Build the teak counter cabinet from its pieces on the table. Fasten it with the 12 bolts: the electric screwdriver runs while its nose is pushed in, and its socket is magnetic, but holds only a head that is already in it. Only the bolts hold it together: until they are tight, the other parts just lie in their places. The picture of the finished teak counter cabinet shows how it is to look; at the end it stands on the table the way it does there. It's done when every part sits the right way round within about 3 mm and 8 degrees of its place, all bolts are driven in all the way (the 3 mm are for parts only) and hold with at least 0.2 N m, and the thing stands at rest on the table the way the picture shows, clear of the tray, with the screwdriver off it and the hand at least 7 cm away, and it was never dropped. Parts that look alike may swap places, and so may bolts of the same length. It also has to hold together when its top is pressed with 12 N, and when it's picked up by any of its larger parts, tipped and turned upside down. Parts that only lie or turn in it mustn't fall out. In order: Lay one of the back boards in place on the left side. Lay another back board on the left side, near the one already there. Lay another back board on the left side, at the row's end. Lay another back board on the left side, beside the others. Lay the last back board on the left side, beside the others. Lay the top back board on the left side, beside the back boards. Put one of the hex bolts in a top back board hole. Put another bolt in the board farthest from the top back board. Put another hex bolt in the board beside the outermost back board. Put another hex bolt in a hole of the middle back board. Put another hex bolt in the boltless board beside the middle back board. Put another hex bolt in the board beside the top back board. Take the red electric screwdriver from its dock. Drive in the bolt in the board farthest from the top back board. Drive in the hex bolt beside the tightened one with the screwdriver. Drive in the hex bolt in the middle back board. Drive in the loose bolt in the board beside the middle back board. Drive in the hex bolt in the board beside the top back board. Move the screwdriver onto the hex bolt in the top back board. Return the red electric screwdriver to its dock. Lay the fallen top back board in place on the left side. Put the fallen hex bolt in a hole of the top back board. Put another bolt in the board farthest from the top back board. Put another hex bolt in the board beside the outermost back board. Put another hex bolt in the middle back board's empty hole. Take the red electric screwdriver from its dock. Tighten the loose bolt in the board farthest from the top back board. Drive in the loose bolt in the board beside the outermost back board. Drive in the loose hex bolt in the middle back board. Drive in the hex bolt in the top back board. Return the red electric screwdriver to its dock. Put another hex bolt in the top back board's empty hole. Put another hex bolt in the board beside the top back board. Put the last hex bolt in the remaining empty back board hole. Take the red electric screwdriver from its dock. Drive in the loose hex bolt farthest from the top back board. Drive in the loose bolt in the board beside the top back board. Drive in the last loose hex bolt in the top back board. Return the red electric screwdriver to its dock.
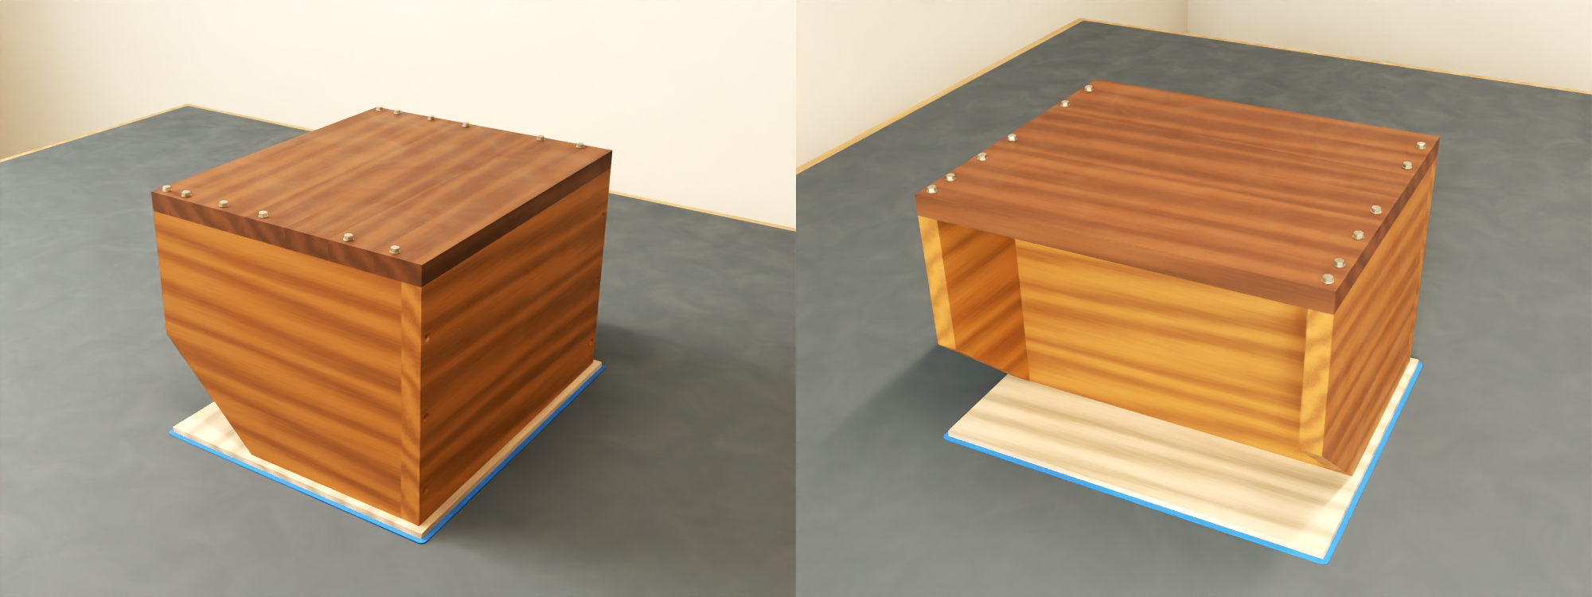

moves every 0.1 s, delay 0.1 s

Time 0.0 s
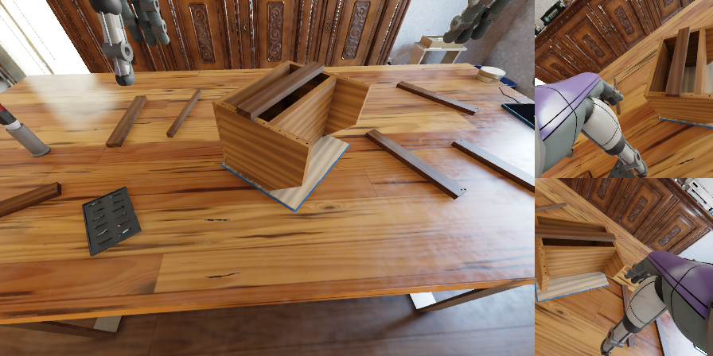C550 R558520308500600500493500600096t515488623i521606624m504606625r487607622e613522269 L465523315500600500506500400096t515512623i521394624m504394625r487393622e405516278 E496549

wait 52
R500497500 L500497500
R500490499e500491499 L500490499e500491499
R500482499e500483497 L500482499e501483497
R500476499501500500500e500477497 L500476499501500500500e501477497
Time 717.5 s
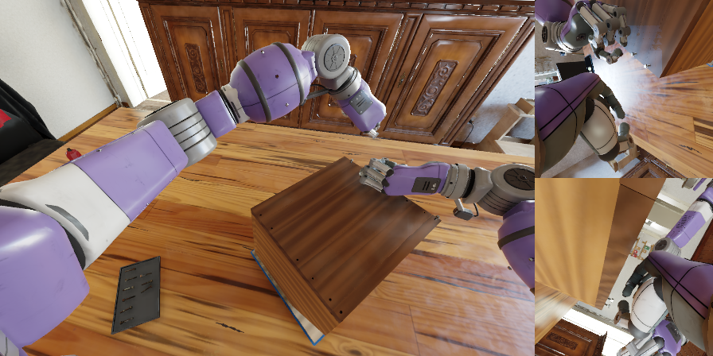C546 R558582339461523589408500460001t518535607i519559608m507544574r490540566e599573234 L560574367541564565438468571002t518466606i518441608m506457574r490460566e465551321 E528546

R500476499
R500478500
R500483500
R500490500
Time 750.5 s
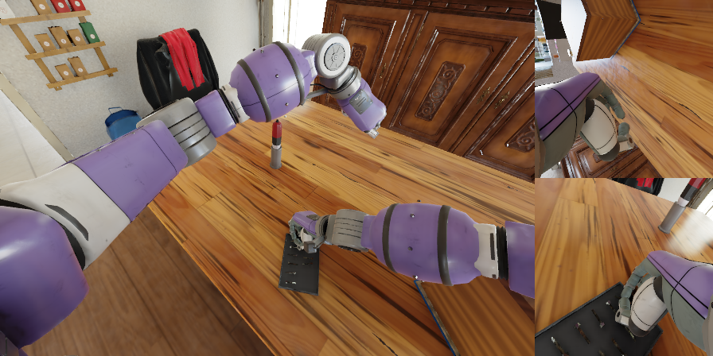C546 R520640321481598491469503595000t518540606i520553607m507543570r490540562e586552263 L560573367541564565438468571002t518466606i518441608m506457574r490460566e465551321 E528546

R500502497t500502499i500498500
R500499497
R500494498m500500501r500500501
R501487500
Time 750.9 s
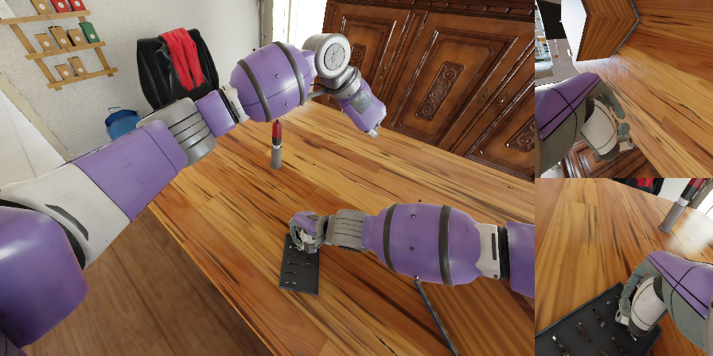C546 R520640321481598490469503595000t518540606i519553608m507543568r490541560e586551262 L560573367541564565438468571002t518466606i518441608m506457574r490460566e465551321 E528546

R500482500m500500502
R500481500i500499499
R500485500r500500501
R500489500
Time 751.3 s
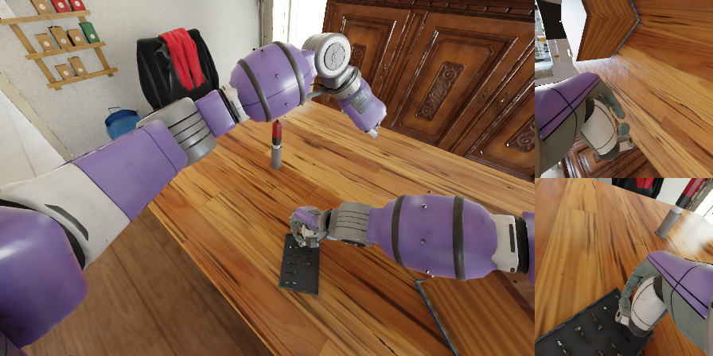C546 R521633321481598490469504595000t518540607i519553608m507543569r490541561e588547262 L560573367541564565438468571002t518466606i518441608m506457574r490460566e465551321 E528546

hold
R500498500m500500501
Rt500501499
hold
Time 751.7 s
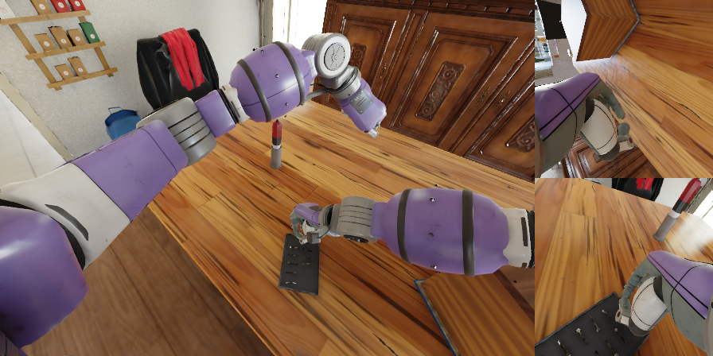C546 R521630321481598490468504595000t518540606i519553608m507543570r490541562e589544262 L560573367541564565438468571002t518466606i518441608m506457574r490460566e465551321 E528546

hold
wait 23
R501498500500499499500
R502495499
R503490497500498498500
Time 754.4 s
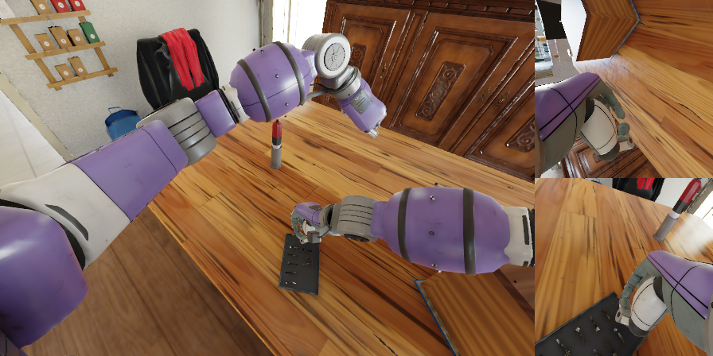C546 R521629321482598490468504595000t518540606i519553608m507543570r490541562e589544263 L560573367541564565438468571002t518466606i518441608m506457574r490460566e465551321 E528546

R505486496499496497500
R507480495499494495500e499469503
R508476495499492495500
R510471495499491494500
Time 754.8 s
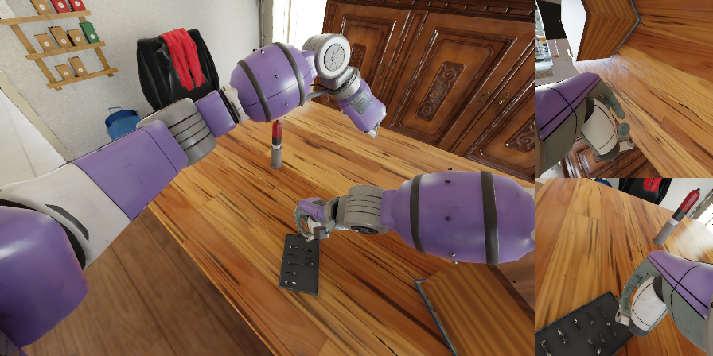C546 R524623319488599488461506592000t518540606i519553608m507543570r490541562e589536263 L560574367541564565437468571002t518466606i518441608m506457574r490460566e465551321 E528546

R511469493499490494500e505469495
R512466494500488494500
R512466495501487494500
R512466498503486494500
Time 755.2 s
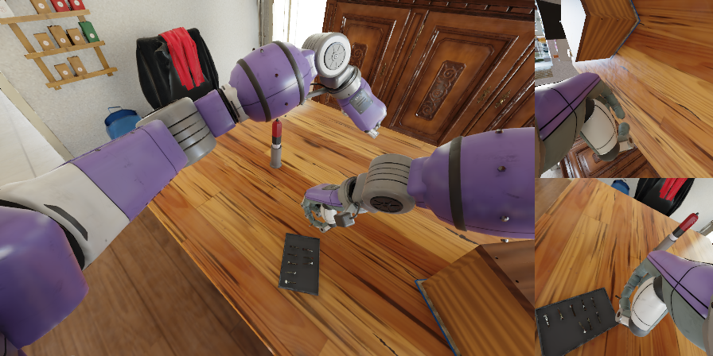C546 R529608316499599488448510585000t518540606i519553608m507543570r490541562e591520261 L560573366541564565438468571002t518466606i518441608m506457574r490460566e465551321 E528546

R512469498503486495500
R512471499504486496500
R511473501506485496500
R511476503507486497500e510494487
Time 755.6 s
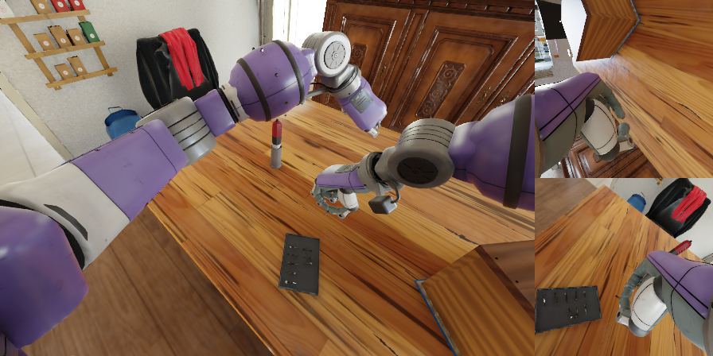C546 R535594316508600495432509573000t518540606i519553608m507543570r490541562e595512255 L560573366541564565438468571002t518466606i518441608m506457574r490460566e465551321 E528546

R512478504508486497500
R512480506509486497500
R511484506509487498500
R510484507510487498500
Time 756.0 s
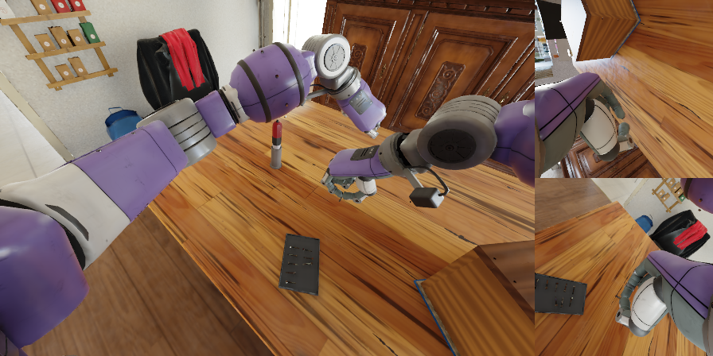C546 R540586319512599510418504557000t518540606i519553608m507543570r490541562e600511249 L560574367541564565438468571002t518466606i518441608m506457574r490460566e465551321 E528546

R510485507511487498500
R510487508512488499500
R510489509513488499500
R510490510513489498500e508509491
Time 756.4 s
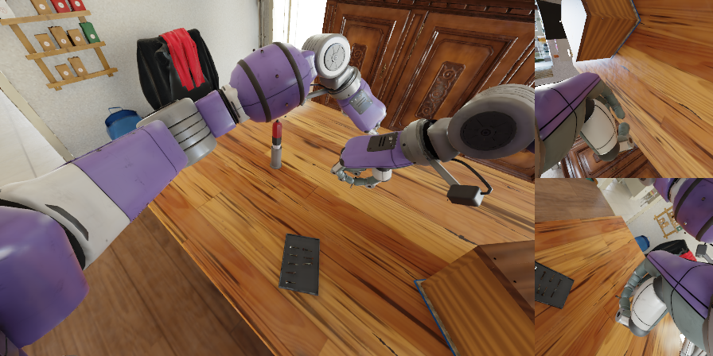C546 R544579323510595529409497541000t518540606i519553608m507543570r490541562e604515244 L560573367541564565438468571002t518466606i518441608m506457574r490460566e465551321 E528546

R509491511513489498500
R509492512514489499500 L500497501499500499500
R509494511515490499500 L500494503499500497500
R509494512515491498500 L501490505498500496500
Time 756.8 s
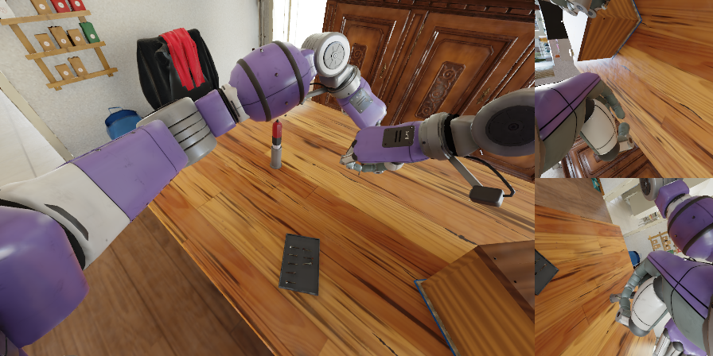C546 R548575328506587550403493524000t518540606i519553608m507543570r490541562e608520240 L560572367542564564437470572002t518466606i518441608m506457574r490460566e465551321 E528546

R508495513515491498500 L501486508497501494500
R507497513516491498500 L501480510495501492500
R508498513516491498500 L501477513494500491500
R508498514516492499500e502522496 L502476515493500490500
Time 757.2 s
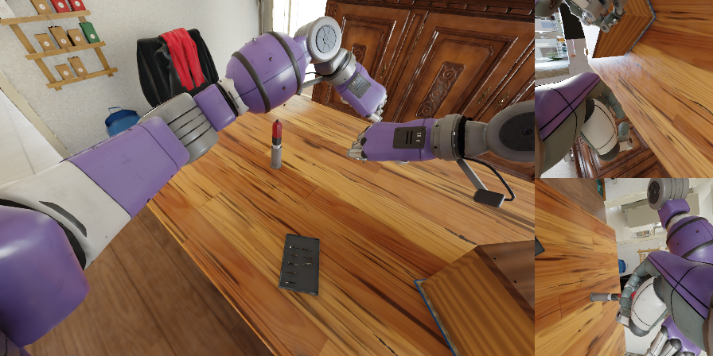C546 R551572335500572569401492509000t518540606i519553608m507543570r490541562e610529238 L560565371549563560435480574002t518466606i518441608m506457574r490460566e466549322 E528546

R507498514515493499500 L502479515493500491500
R507499514515494498500 L501485514494499495500
R506500513515495498500 L500492512495498498500
R506501513515495499500 L500503509497497502500
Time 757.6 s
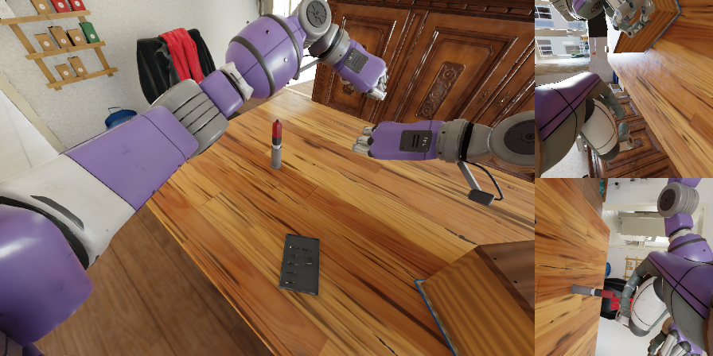C546 R554571341494555583400493497000t518540606i519553608m507543570r490541562e611540237 L561557377555564554433495574002t518466606i518441608m506457574r490460566e470545322 E528546

R506501513514495499500 L499511507499497506500
R506501512513496499500 L498520504500497509500
R504501511512497499500 L498524500501496511500
R504501510511498499500 L498526498502496512500
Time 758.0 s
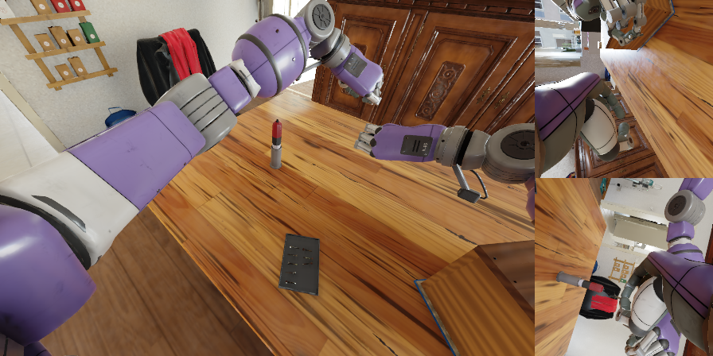C546 R557570347488537592401496489000t518540606i519553608m507543570r490541562e608551237 L560564379546570555431489571002t518466606i518441608m506457574r490460566e474543321 E528546

R503501508509498499500 L498525497503497512500
R502501506507498499500 L498521496503498510500
R502501504505499499500 L498517496502498508500
R501501503503500500500 L498512498501499505500
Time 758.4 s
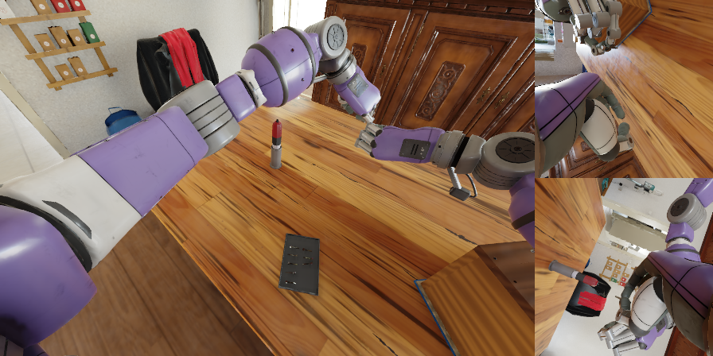C546 R558570350486526596401499485000t518540606i519553608m507543570r490541562e605559238 L559574378532574560431475568002t518466606i518441608m506457574r490460566e475544321 E528546

R501500502502500500500 L500507498500500503500
L500503499
hold
hold
hold
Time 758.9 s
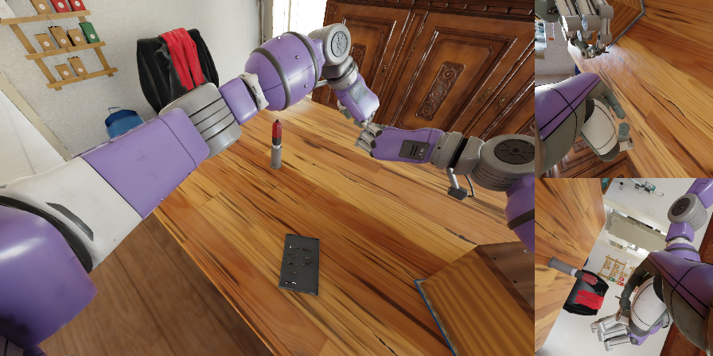C546 R558570351486523596401500485000t518540606i519553608m507543570r490541562e604560238 L559577377529575560431472567002t518466606i518441608m506457574r490460566e476545320 E528546

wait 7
Rt500501500 B500498499
B500495498
B499491497
B499488495
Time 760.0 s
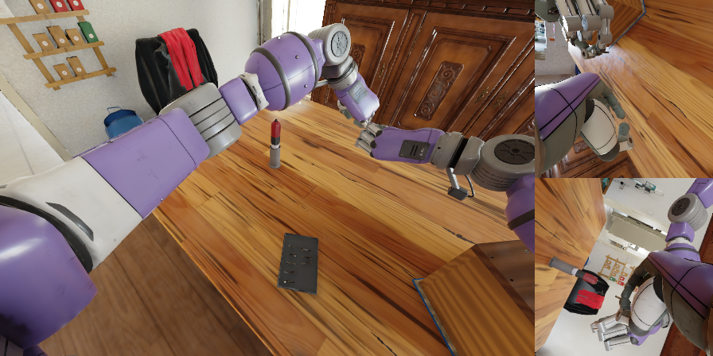C546 R558570351486524596401500486000t518540606i519553608m507543570r490541562e604560238 L559577377529575560431472567002t518466606i518441608m506457574r490460566e476545321 E528546

B498484493
R500500500 B498481492
B498478492
B498476491
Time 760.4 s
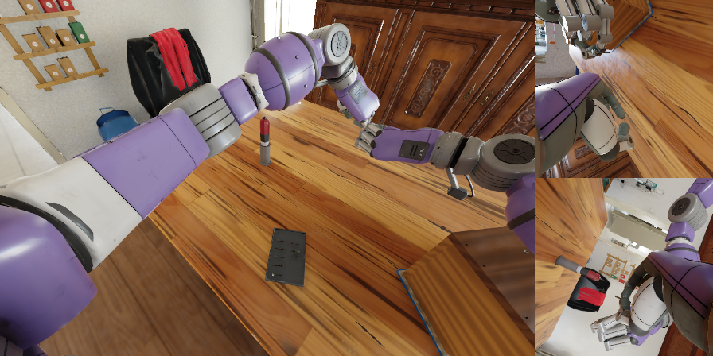C546 R558570351486523596401500486000t518540606i519553608m507543570r490541562e603560239 L559577377529575560431472567002t518466606i518441608m506457574r490460566e475545321 E528546

B498474489
B497471488
B497468488
B497466487
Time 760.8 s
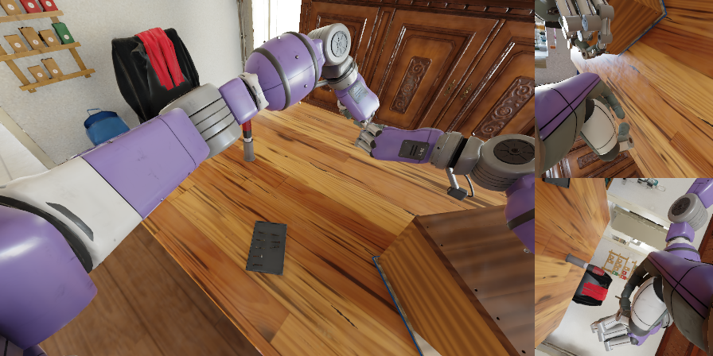C546 R558570351486524596401500486000t518540606i519553608m507543570r490541562e603560239 L559577377529575560431472567002t518466606i518441608m506457574r490460566e474545321 E528546

B496465486
B496464485
B496463485
B497462485
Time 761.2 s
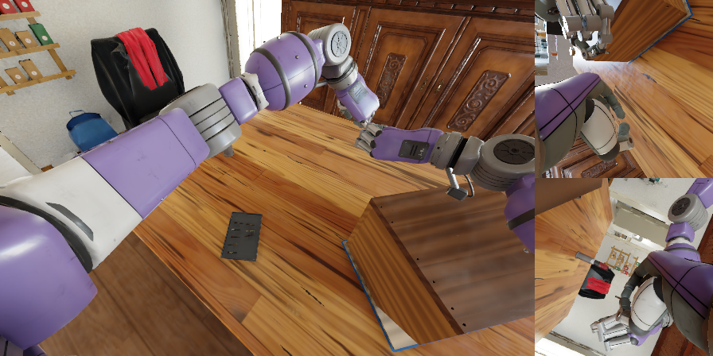C546 R558570351486524596401500486000t518540606i519553608m507543570r490541562e602560240 L559577377529575560431472567002t518466606i518441608m506457574r490460566e474545321 E528546

B497462485
B496461484
B496461484
B496462485
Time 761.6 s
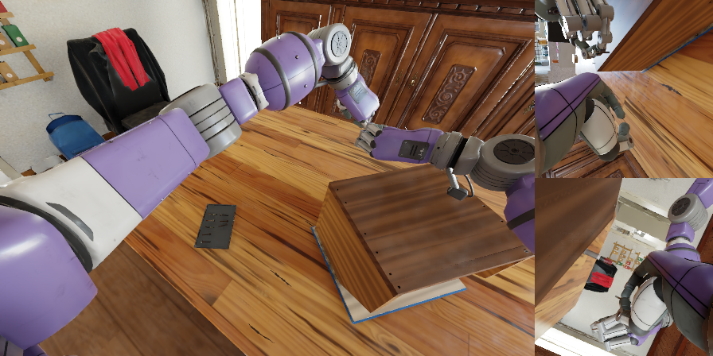C546 R558571351486524596401500486000t518540606i519553608m507543570r490541562e602560240 L559577377529575560431472567002t518466606i518441608m506457574r490460566e473545321 E528546

B496463486
B496465486
B497466486
B497467486
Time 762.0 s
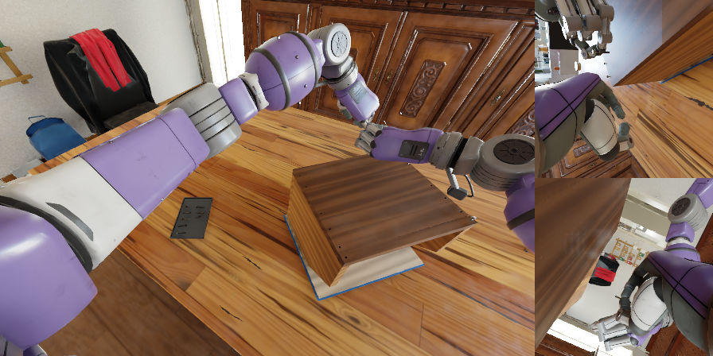C546 R558570351486523596401500485000t518540606i519553608m507543570r490541562e602560240 L559577377529575560431472567002t518466606i518441608m506457574r490460566e473545321 E528546

B497469487
B497472489
B498473490
B498476491
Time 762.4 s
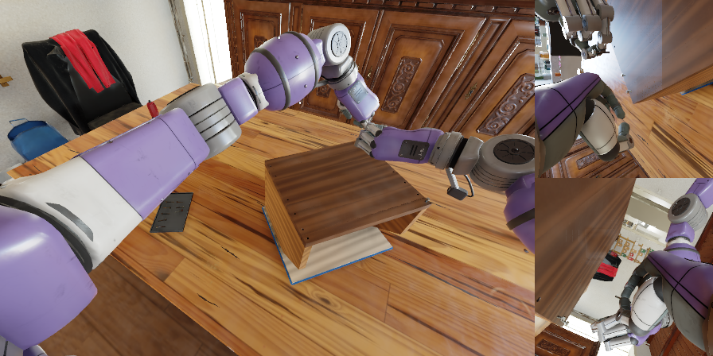C546 R558570351486523596401500485000t518540606i519553608m507543570r490541562e603560239 L559577377529575560431472567002t518466606i518441608m506457574r490460566e474545321 E528546

B498479491
B498482492
B499485494
B499488496
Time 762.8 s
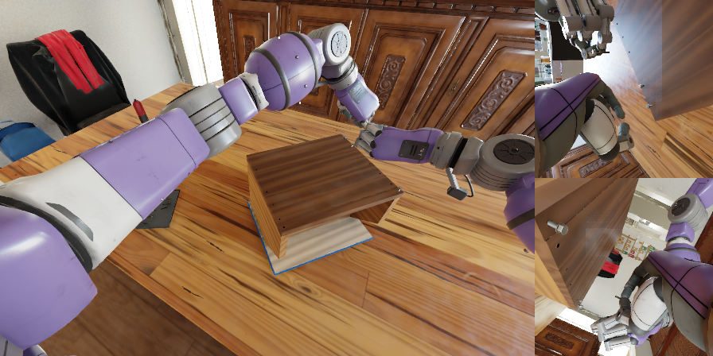C546 R558570351486523596401500485000t518540606i519553608m507543570r490541562e603560239 L559577377529575560431472567002t518466606i518441608m506457574r490460566e475545321 E528546

B499492497
B499495498
hold
hold
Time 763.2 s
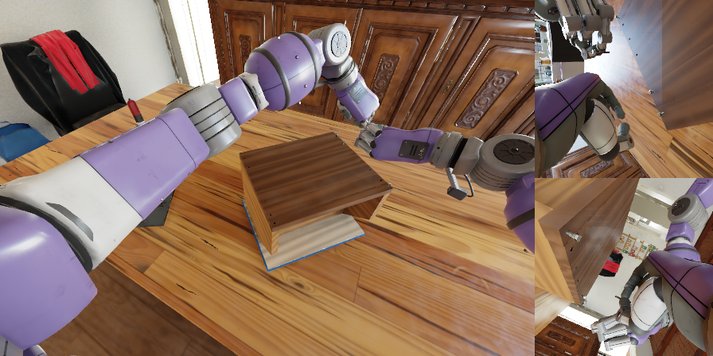C546 R558570351486523596401500485000t518540606i519553608m507543570r490541562e604560238 L559577377529575560431472567002t518466606i518441608m506457574r490460566e476545321 E528546

hold
hold
hold
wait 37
R500502500
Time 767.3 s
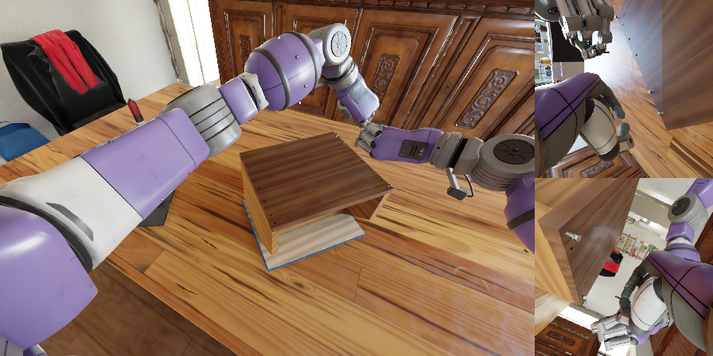C546 R558570351486523596401500486000t518540606i519553608m507543570r490541562e604560238 L559577377529575560431472567002t518466606i518441608m506457574r490460566e476545320 E528546

R500504500r500500501
R500506500
R501509500m500500501
R501512500
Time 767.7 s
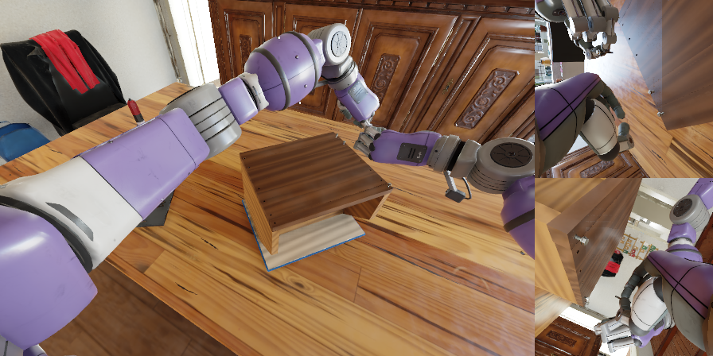C546 R558573351486523596401500485000t518540606i519553608m507543570r490541563e604561238 L559577377529575560431472567002t518466606i518441608m506457574r490460566e476545320 E528546

R501514499
R500516499
R501516499
R501514500
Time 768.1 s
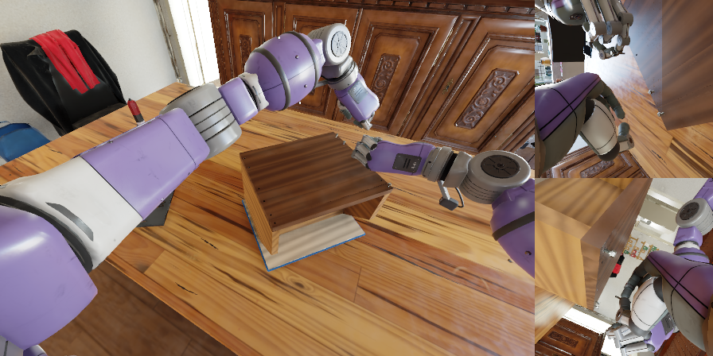C546 R558579351486524596401500485000t518540606i519553608m507543571r490541563e602565237 L559577377529575560431472567002t518466606i518441608m506457574r490460566e476545320 E528546

R501512500
R501509500
R501506500
hold
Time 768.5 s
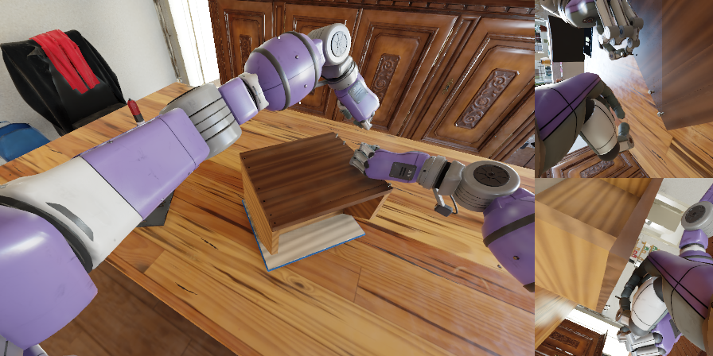C546 R559584351486523596401500486000t518540606i519553608m507543571r490541563e600568237 L559577377529575560431472567002t518466606i518441608m506457574r490460566e476545320 E528546

hold
hold
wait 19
R500501500
hold
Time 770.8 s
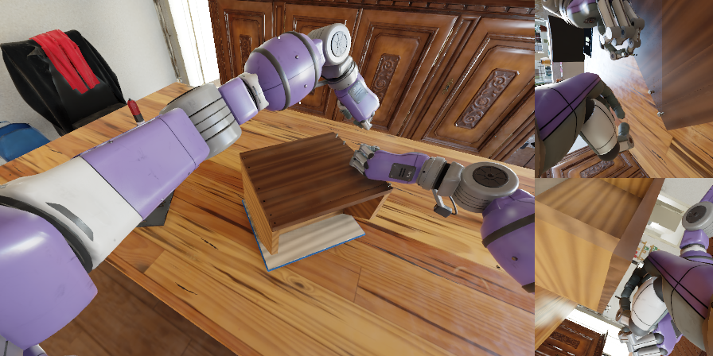C546 R559584351486523596401500486000t518540606i519553608m507543571r490541563e600569237 L559577377529575560431472567002t518466606i518441608m506457574r490460566e476545320 E528546

R499501500
R499501500
R500502500
hold
